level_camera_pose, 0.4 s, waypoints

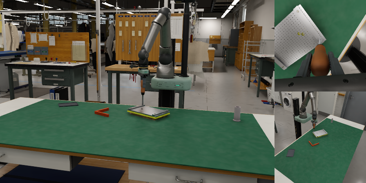R 47 344 1953, 0 100 0, -29 0 96, 35. Base. Camera 532, 0 20 98, 100 -1 0
R512586738500600500471500596035 B500500500

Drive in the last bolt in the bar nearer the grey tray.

R512586738500600500466500594000
